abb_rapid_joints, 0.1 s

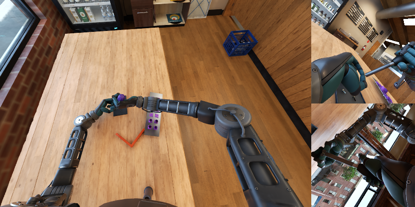R joints 74 5 -112 75 -127 -43 116, 472 270 208, 55 82 16, -84 52 17, 0, tips 65 96 79, 21 31 74, 5 27 65, -11 32 67. L joints -16 24 12 93 120 -52 -24, 463 286 68, 20 -96 -19, -97 -16 -19, 0, tips 18 -40 106, 19 -52 108, 7 -45 63, -10 -43 55. Torso joints 321. Base. Head 7 66. Camera 219 7 702, 41 5 -91, 12 -99 0
T_ROB_R: MoveAbsJ [73.6,4.6,-111.5,74.9,-127.2,-42.9,116.2], vmax, fine, tool0;
T_ROB_R: g_MoveTo 0.0;
T_ROB_R: Set_thumb [65.0,95.6,79.0];
T_ROB_R: Set_index [20.7,30.8,74.2];
T_ROB_R: Set_middle [4.8,27.2,65.0];
T_ROB_R: Set_ring [-11.2,31.8,67.0];
T_ROB_L: MoveAbsJ [-15.8,24.2,12.3,93.4,119.9,-52.2,-23.6], vmax, fine, tool0;
T_ROB_L: g_MoveTo 0.0;
T_ROB_L: Set_thumb [17.7,-39.6,105.9];
T_ROB_L: Set_index [19.1,-52.0,107.6];
T_ROB_L: Set_middle [6.8,-44.6,62.8];
T_ROB_L: Set_ring [-9.9,-43.1,55.4];
Set_torso [320.8];
Set_base [0.0,0.0,0.0];
Set_head [7.0,65.6];

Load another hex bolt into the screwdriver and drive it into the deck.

T_ROB_R: MoveAbsJ [73.9,4.5,-111.6,74.9,-127.1,-42.7,116.6], vmax, fine, tool0;
T_ROB_R: Set_thumb [64.4,95.7,79.4];
T_ROB_R: Set_index [21.8,32.1,69.9];
T_ROB_R: Set_middle [4.9,30.1,60.4];
T_ROB_R: Set_ring [-11.2,33.9,62.4];
T_ROB_L: MoveAbsJ [-15.9,24.0,12.4,93.6,119.8,-51.7,-23.7], vmax, fine, tool0;
T_ROB_L: Set_thumb [18.2,-43.6,104.5];
T_ROB_L: Set_index [20.3,-47.3,104.3];
T_ROB_L: Set_middle [6.8,-44.1,63.2];
T_ROB_L: Set_ring [-9.8,-42.8,55.8];
Set_base [0.0,-0.1,0.0];
